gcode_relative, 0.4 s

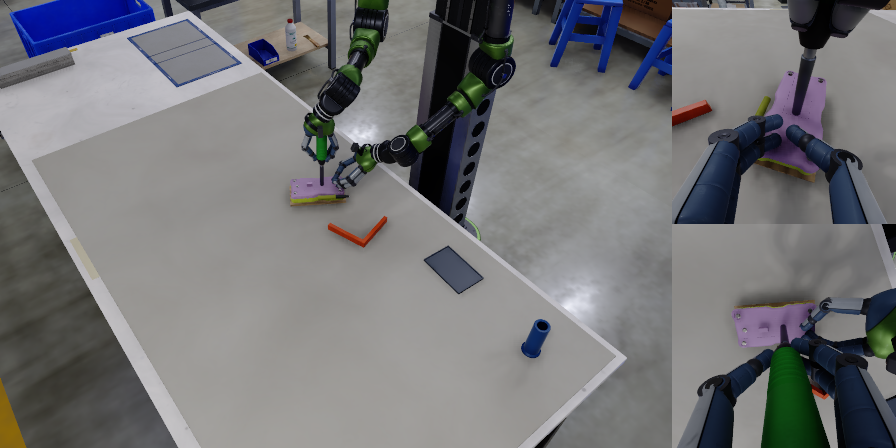R 490 13 923, -1 1 -100, -86 52 2, 17, tips 0 -18 146, 12 16 146, -12 17 146. L 451 45 824, 79 -28 -55, -34 -94 -1, 3, tips 0 11 145, 12 -10 146, -12 -9 146. Base. Camera 1246 1074 1995, -42 -55 -73, -79 61 0

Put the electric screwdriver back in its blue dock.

T1 G91 G1 X0.9 Y0.8 Z4.6 A0.0 B0.0 C0.0 S1.7
T2 G91 G1 X1.3 Y0.0 Z4.7 A0.0 B0.0 C0.0 S3.7
T2 M100 (middle) 0.0 -0.5 1.0
